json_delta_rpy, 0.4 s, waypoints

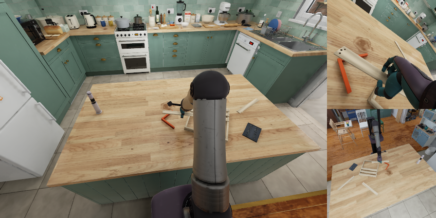R 628 -73 106, 0 0 -100, 96 -27 0, 16, tips 17 25 107, 18 67 108, 7 45 63, -10 43 56, -22 42 51. Base. Camera 23 143 789, 70 -9 -71, -13 -99 0

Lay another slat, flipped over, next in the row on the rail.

{"arm": {"position": {"x": -38.5, "y": -162.7, "z": -12.5}, "rotation": {"roll": -0.2, "pitch": 0.2, "yaw": -9.5}, "grip": 0.01, "thumb": {"thumb_x": 0.7, "thumb_y": 10.7, "thumb_z": -4.2}, "index": {"index_x": 1.5, "index_y": -11.1, "index_z": -5.1}, "middle": {"middle_x": 0.0, "middle_y": -0.2, "middle_z": 0.7}, "ring": {"ring_x": -0.3, "ring_y": -0.4, "ring_z": -0.4}, "little": {"little_x": 0.4, "little_y": 0.0, "little_z": -0.1}}, "base": {"forward": 0.0, "left": -0.1, "turn_left": 0.0}}
